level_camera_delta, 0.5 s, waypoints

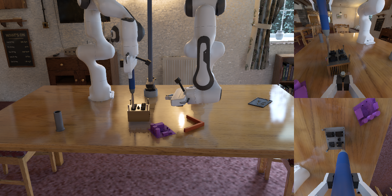R -96 317 1259, 0 100 1, -11 1 -99, 32. L 100 457 1279, -95 12 28, 28 0 96, 3. Camera 585, -1 34 94, 100 4 0

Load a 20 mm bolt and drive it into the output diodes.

R500508500500500500468 L500500500500500500497
